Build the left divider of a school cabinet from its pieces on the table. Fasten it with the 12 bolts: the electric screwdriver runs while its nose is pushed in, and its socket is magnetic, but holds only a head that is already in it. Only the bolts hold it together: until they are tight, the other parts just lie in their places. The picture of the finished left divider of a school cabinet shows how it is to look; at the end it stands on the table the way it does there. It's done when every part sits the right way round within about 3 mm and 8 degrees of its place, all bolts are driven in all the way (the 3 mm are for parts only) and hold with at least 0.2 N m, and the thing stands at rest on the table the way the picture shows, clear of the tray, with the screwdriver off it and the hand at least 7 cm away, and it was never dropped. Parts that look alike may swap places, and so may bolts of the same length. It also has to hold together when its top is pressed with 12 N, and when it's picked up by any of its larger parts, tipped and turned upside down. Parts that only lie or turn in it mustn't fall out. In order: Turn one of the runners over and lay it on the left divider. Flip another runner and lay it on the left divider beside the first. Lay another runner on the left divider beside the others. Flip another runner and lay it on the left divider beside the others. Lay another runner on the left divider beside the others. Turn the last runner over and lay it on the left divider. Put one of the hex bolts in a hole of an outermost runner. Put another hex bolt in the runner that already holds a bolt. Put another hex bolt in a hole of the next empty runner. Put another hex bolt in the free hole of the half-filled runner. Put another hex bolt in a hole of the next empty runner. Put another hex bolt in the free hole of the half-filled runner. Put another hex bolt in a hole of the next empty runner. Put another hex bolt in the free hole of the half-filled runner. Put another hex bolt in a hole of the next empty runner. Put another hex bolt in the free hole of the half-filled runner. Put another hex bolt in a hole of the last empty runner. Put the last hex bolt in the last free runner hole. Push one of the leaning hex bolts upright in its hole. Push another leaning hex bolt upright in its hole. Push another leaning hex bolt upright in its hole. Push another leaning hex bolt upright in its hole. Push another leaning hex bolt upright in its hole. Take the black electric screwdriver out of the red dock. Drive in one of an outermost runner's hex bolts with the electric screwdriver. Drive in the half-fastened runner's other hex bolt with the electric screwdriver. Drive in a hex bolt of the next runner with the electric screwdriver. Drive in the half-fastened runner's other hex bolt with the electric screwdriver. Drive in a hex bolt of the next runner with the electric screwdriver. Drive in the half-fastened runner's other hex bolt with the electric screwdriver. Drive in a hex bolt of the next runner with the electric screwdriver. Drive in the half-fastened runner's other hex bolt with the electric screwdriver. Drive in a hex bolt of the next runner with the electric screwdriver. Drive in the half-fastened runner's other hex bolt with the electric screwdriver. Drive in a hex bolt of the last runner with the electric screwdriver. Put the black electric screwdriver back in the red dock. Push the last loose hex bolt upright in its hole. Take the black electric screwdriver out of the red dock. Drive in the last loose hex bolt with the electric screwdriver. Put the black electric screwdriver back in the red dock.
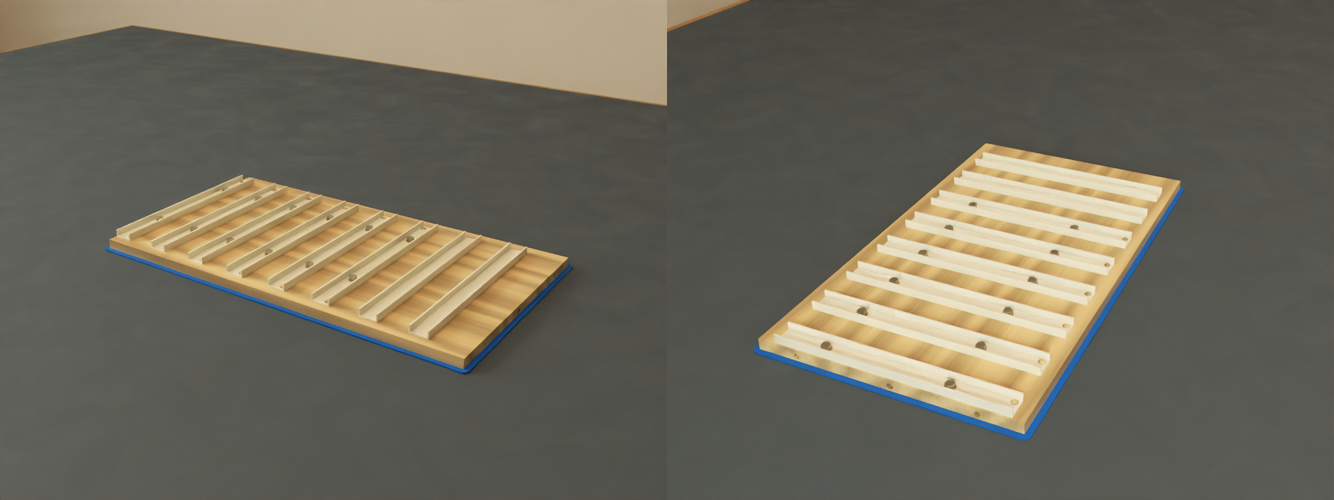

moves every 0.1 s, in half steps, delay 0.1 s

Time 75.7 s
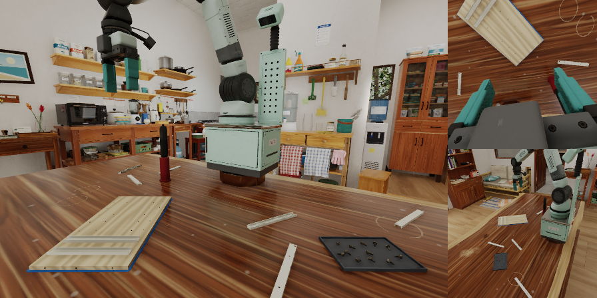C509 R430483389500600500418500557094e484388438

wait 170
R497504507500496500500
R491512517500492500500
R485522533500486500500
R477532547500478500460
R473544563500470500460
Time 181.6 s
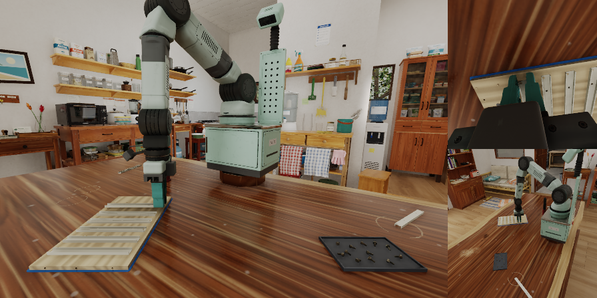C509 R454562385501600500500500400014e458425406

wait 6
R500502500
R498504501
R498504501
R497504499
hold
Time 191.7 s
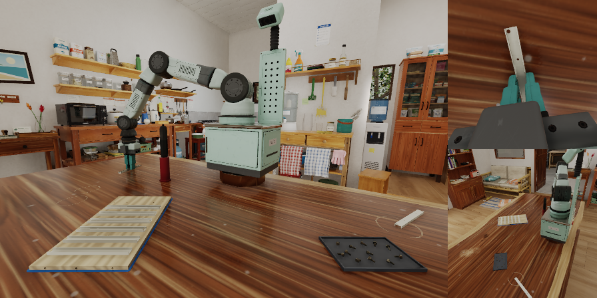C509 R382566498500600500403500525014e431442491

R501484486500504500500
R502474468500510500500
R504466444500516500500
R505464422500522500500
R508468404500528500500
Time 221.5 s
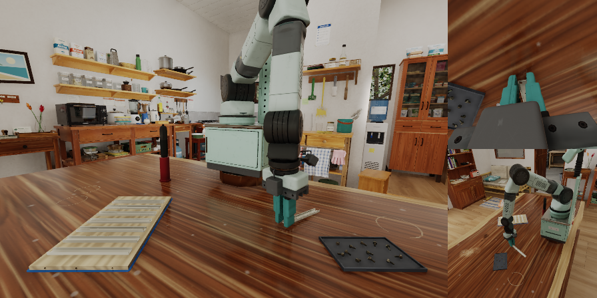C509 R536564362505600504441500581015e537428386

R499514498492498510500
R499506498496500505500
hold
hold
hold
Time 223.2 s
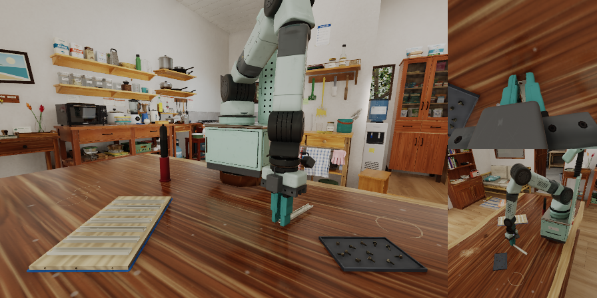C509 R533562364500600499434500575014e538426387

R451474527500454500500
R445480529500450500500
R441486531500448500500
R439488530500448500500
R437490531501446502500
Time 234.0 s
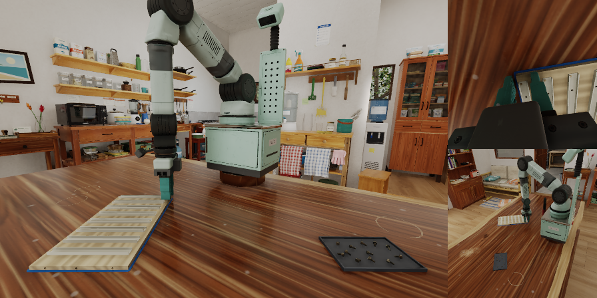C509 R454563404500600500500500400027e461423405

R505484497500502500500
R522474489500508500500
R540466478500516500505
R559458462500524500500
R576456452500530500500
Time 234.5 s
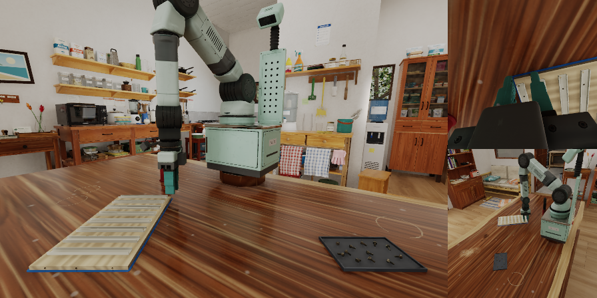C509 R460557401500600500491500400031e464418406

R590462448500532500497
R599470447500534500500
R596476447500536500500
R593478444499538498500
R593482444499538498500
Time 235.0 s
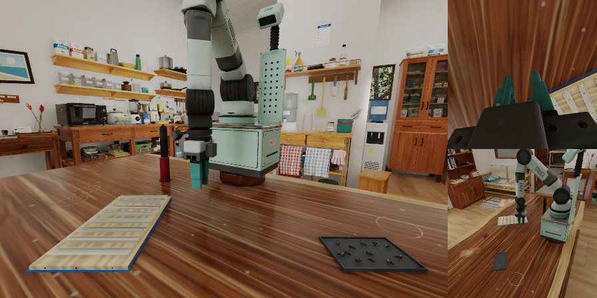C509 R487547385500600500457500410029e488409401

R594484443500536500500
R592490443500536500500
R594490439500538500500e576504482
R595488441502538499500
R597486440499538498500
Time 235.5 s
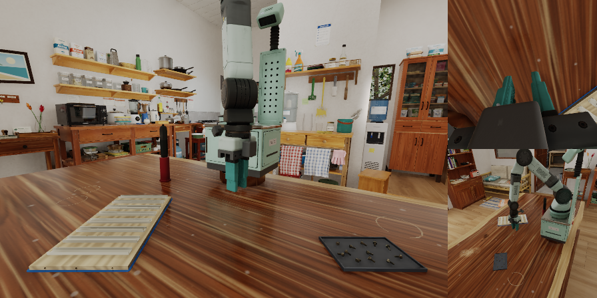C509 R513544369500600500428500431029e509408396

R591486441499536498500
R591488441500536500500e575512492
R596492438500538500500
R600496438500538500500
R603500438500538500500
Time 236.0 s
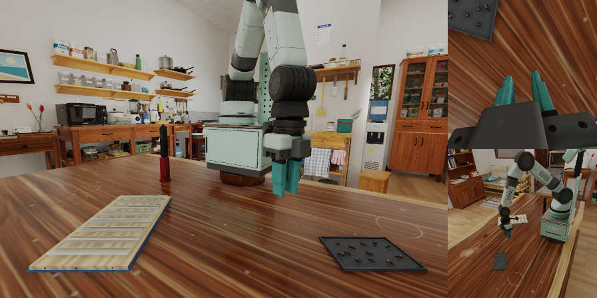C509 R538541353500600500408500460029e529413394

R602506441500536500500
R595512445498536501500
R585514451497536499500
R580516454499532498500
R565514461500526500500
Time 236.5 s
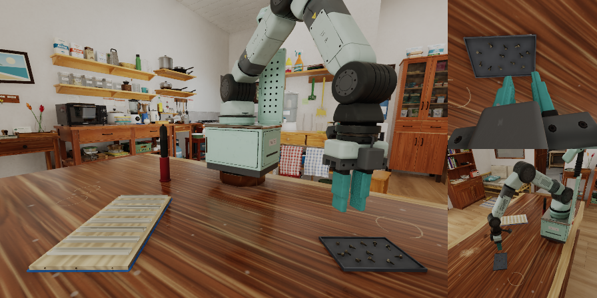C509 R563544339500600500400500492029e546425391

R546510472500518500500
R527506484499510498500
R512504493
hold
hold
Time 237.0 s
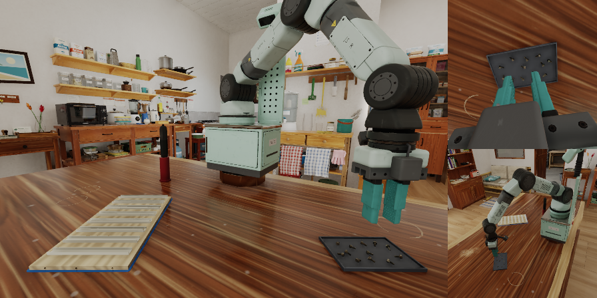C509 R570546335501600500400501502029e551430390

hold
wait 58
R500500500501500502500
R498500501505504501500
R498502504509510499500
R495504508517518497500
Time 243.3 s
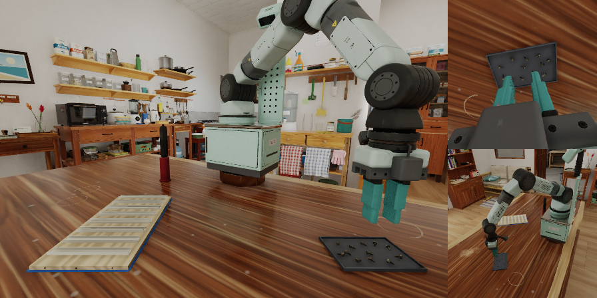C509 R570546335500600503400500504029e550431389

R497504511524524497500
R496506512530530496500
R495508515535536493500
R495508515536538490500
R498506515534538487500
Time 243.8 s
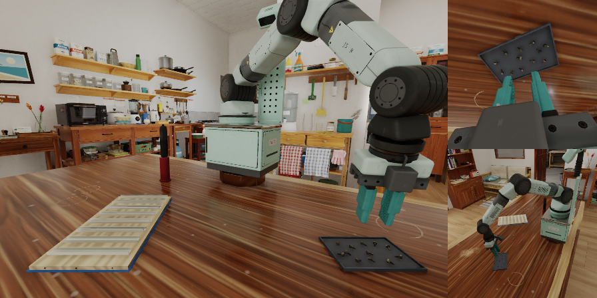C509 R569547338509596527405500530029e544441382

R499506514532540483500
R498508513531542481500
R499508510528542481500
R500508507525542480500
R500508507524542478500
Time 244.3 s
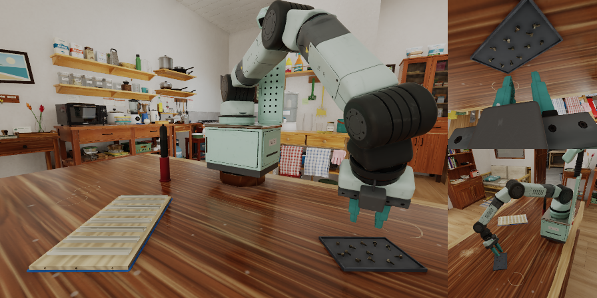C509 R569549341537582544423500564029e532449376

R499508505522544478500e448516487
R498508504518546475500
R498508504513546476500
R497508502512546477500
R498508501510546478500
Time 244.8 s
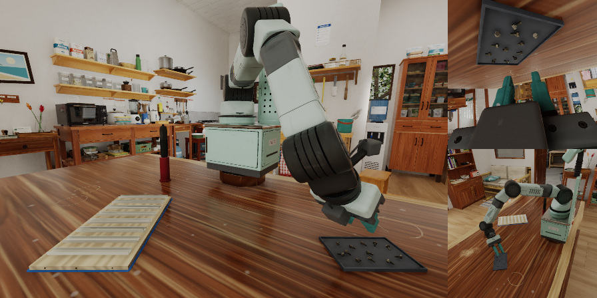C509 R568551343567565537452500588029e519451374

R497510502507548480500
R494510501505548481500
R492510498503548482500e427510507
R492512498500550484500
R490516499498550485500
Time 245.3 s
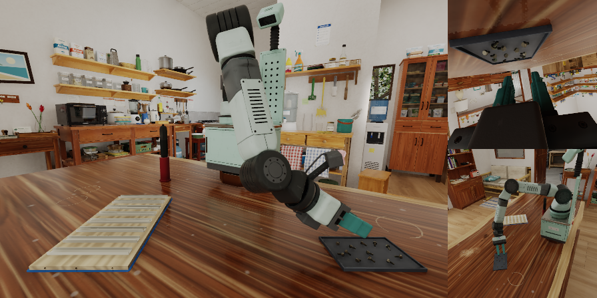C509 R567554342588547501499500600029e495454375

R490518499497548488500e424536513
R492518498498538492500
R492518498500528496500
R495512499500518496500
R497508499499510498500
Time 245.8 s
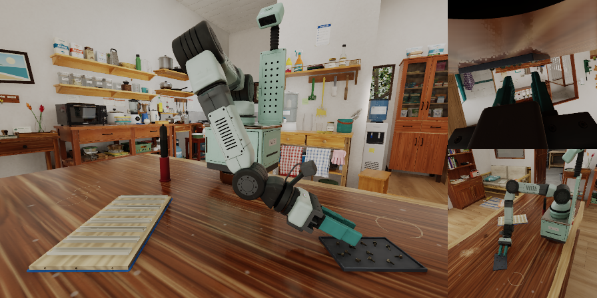C509 R565558342587539470533500594029e483461377

R500504500
R500502500
hold
hold
hold
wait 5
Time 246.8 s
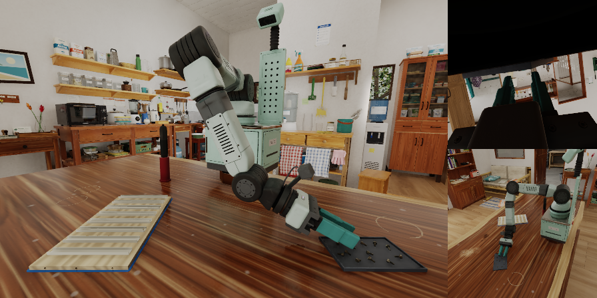C509 R565559342586538466537500593029e482463377

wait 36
R500502500500500500483
hold
R500504500500502500500
R500504500
R500506500500502500500
R499506498
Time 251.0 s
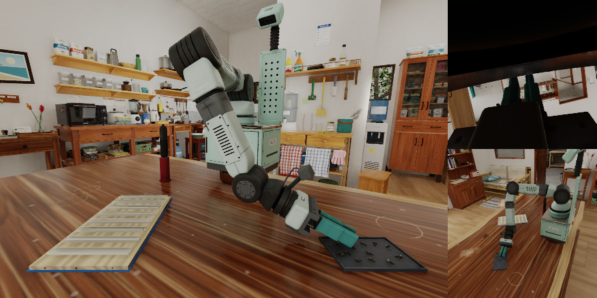C509 R565560342585538465538500593012e482464377

R499504498500502500500
R500504500
R501504502
R500504500
R500504500
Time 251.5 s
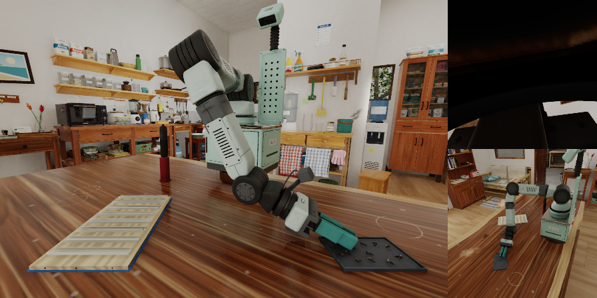C509 R565561342585538464539500592012e482466377

hold
hold
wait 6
R501500502
hold
hold
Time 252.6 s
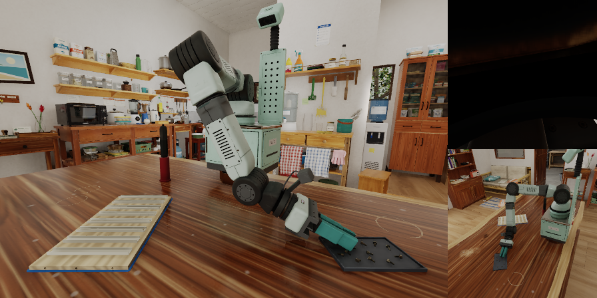C509 R565562342585538464539500592012e482466377

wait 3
R500500500500500500497
hold
hold
R500500500500500500497
hold
hold
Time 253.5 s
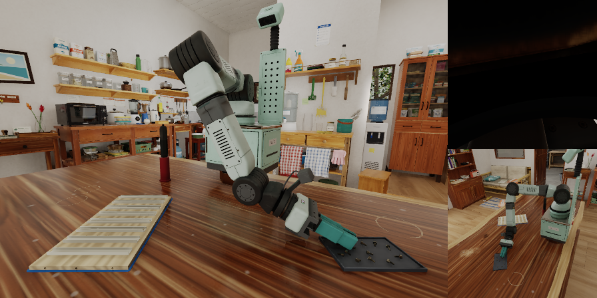C509 R565562342585538464539500592006e482466377

hold
hold
R500500500500500500505
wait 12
R500498500
R497494499
R491486501501498502500
R480478505503492510500
R463474508506484517500
R443474511507474524500
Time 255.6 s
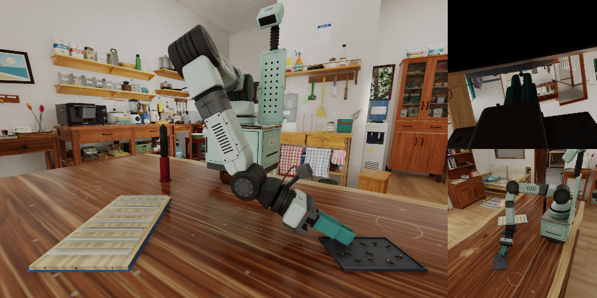C509 R561558343584543468535500594006e481457378

R428478515509470530500
R416480520509466534500
R407484521507462538500
R406488519504460537500
R404490516501460537500
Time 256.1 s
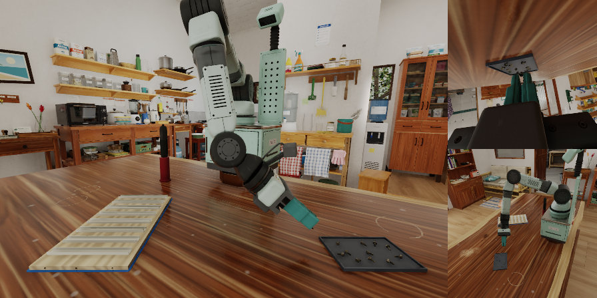C509 R543553347575565492510501600006e489439381

R402494515498460536500
R399496514497460534500
R397496515495460534500
R394496514492458533500
R395498512490458530500
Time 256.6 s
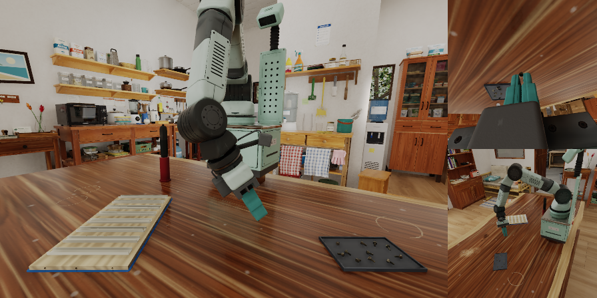C509 R513551351546588514469501595006e499429383

R394500510489456528500e509488504
R392498511485456525500
R386496512484454524500
R384500513483454522500
R387506514484454519500
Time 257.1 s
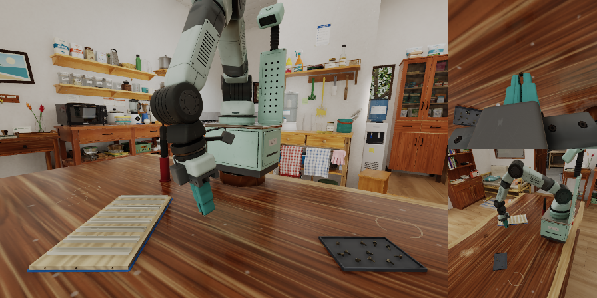C509 R483550354517597514434501575006e495425386

R388506511483454515500
R390506508484454512500
R388506507483452510500
R389510509485452509500
R390514510487454505500
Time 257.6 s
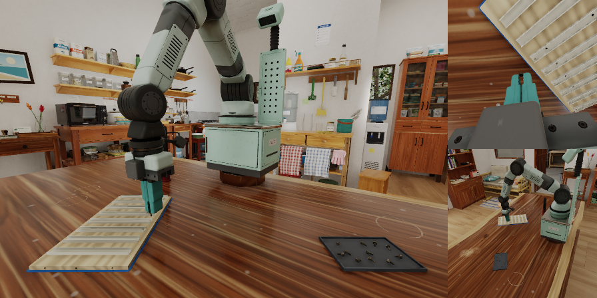C509 R453552357502600503408500539006e478426392

R395518512488456503500
R404520511489460502500
R422522507492468502500
R446524504496478500500
R467522503497486499500
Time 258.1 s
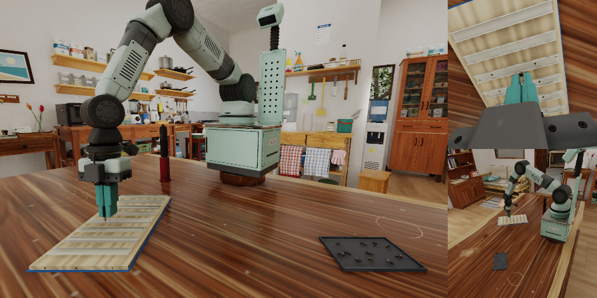C509 R429557359500600494400500505006e458433400

R485516502498492501500
R496512500
R499508498
hold
R499502498
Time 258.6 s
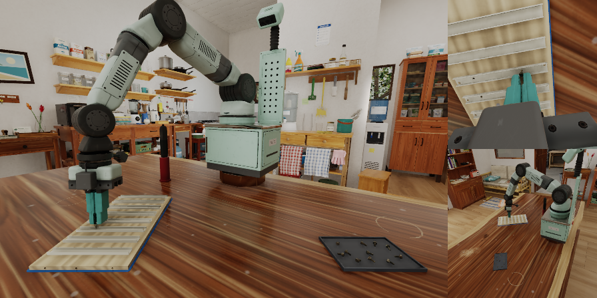C509 R425561359500600493400500500006e456436400

hold
R500502500
hold
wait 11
R500502500
hold
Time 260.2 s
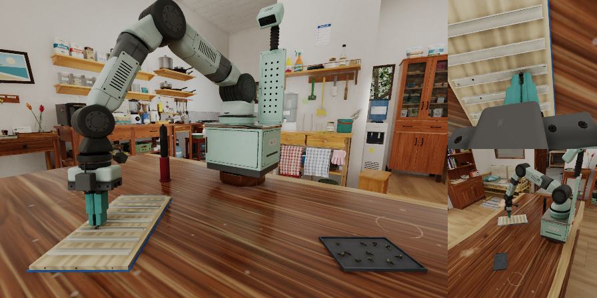C509 R425561359500600493400500500006e456437400

hold
hold
R500502500
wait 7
R500502500
hold
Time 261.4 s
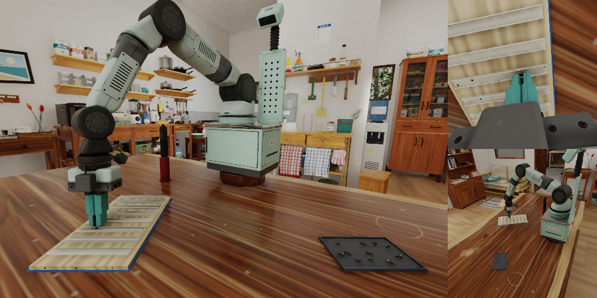C509 R425562359500600493400500500006e456437400

R500504500
R500504500
R500504500
R499504498
hold
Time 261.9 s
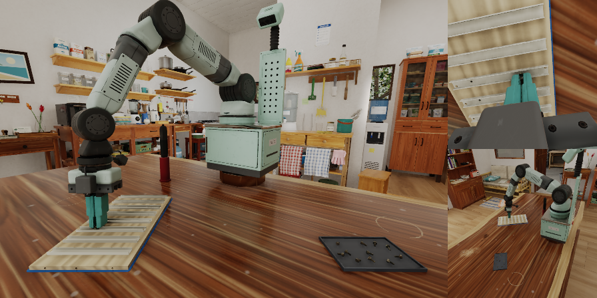C509 R425563359500600493400500500006e456438400

hold
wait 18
R502502499500500500523
hold
hold
hold
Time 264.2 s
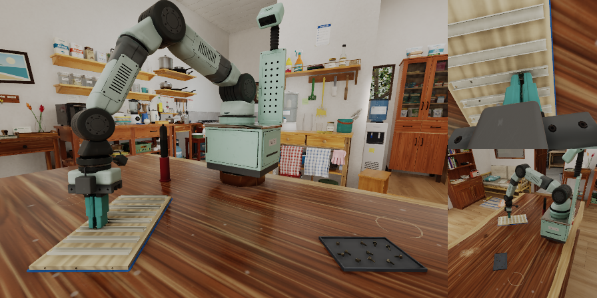C509 R425563359500600493400500500022e456438400

hold
hold
hold
R501498502
R501492502
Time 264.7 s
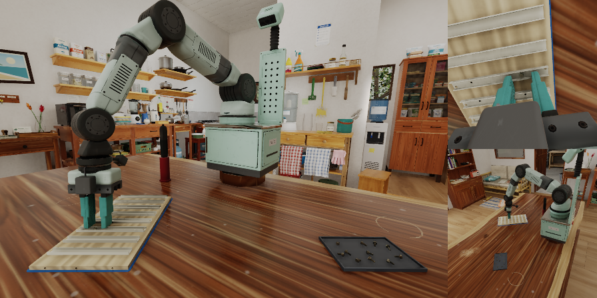C509 R425563359500600493400500500029e456438400

R512480500504496500500
R531470500512488500500
R548468502520478502500
R560468503525470503500
R572472503529464506500e583480455
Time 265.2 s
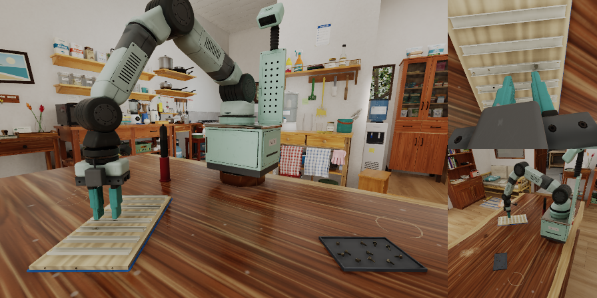C509 R435556360499600506401500485029e466432395

R578474502532462506500
R583478499531460509500
R584482501531460512500
R589486500530458515500
R583490499528458516500
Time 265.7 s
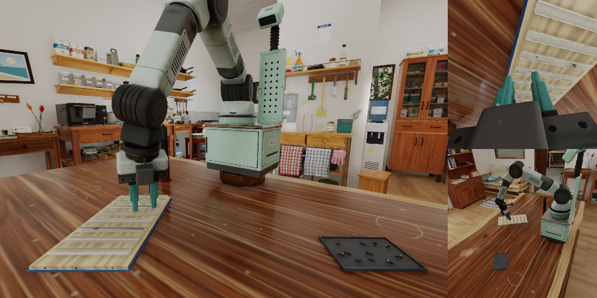C509 R457550360482594530414500450029e492429384

R585494498525456518500
R582494497523458519500
R586494495521458520500
R587494494518456522500
R593494491516454523500
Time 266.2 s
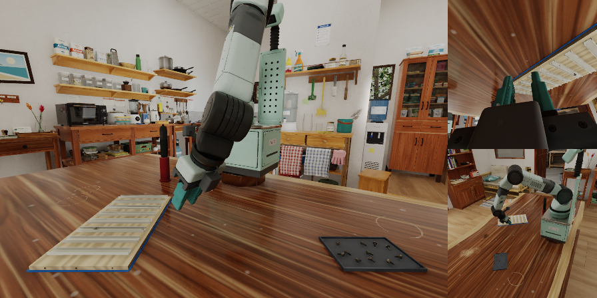C509 R478548359456582536438500422029e515431380

R589494489513456522500
R591496488511456522500e618524522
R596498489509454523500
R594500486506454522500
R595502483504454523500
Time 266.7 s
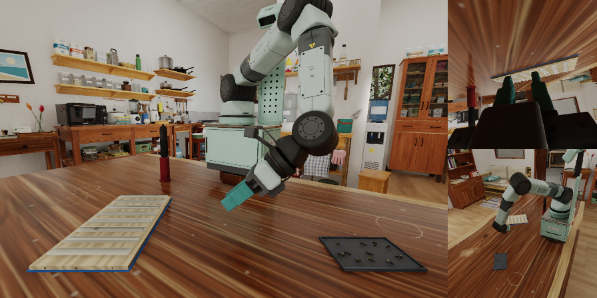C509 R503547356427566518476500403029e548437385

R596502482501454521500
R602502483500452519500
R604504482500452519500
R605506484497452518500
R606508486495452515500
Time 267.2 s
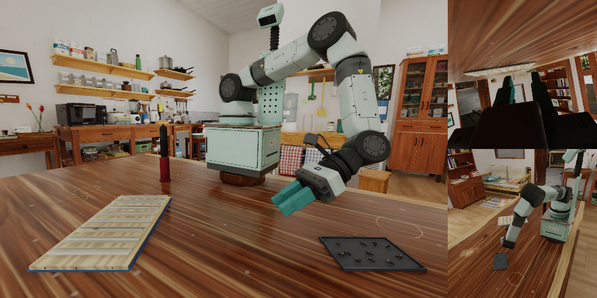C509 R533548351416549478525500403029e577447402

R608512486496450512500
R607518487495450510500
R602522488495452510500
R601524486493454509500
R605528484494454506500
